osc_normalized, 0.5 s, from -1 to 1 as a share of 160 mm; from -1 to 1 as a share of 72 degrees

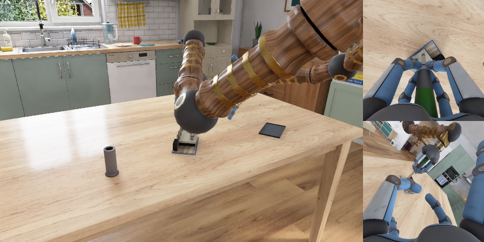R 713 -283 193, 0 100 0, 100 0 0, 19, tips 0 -19 162, 146 0 157, 0 20 163, -146 0 158. L 693 -5 146, -1 2 -100, -71 71 2, 18, tips 0 20 176, 18 0 176, -1 -18 175, -19 1 176. Base. Camera 19 726 524, 66 -65 -38, -70 -71 0

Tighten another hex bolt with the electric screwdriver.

[0.000, 0.000, 0.000, 0.000, 0.000, 0.000, 0.80, 0.000, 0.000, 0.000, 0.000, 0.000, 0.000, 0.000, 0.000, 0.000, 0.000, 0.000, 0.000, -0.001, 0.000, -0.023, 0.000, 0.000, 0.000, 0.97, 0.000, 0.000, 0.000, 0.000, 0.000, 0.000, 0.000, 0.000, 0.000, 0.000, 0.000, 0.000, 0.000, 0.000, 0.000]
